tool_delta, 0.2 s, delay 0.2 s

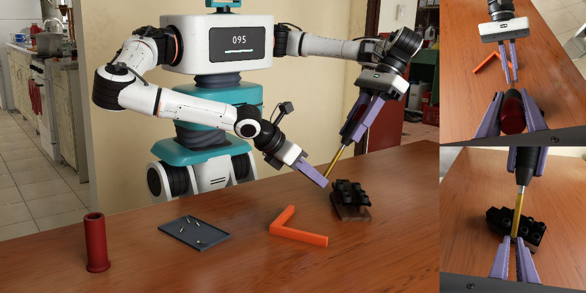R 247 396 1027, 72 64 27, 35 0 -94, 12. L 322 285 1054, -51 84 -18, -34 0 94, 32. Base. Camera 480, 0 29 96, 100 0 0

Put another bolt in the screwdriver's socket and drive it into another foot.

R502498499500500500494 L497502469500476500490 B500500500
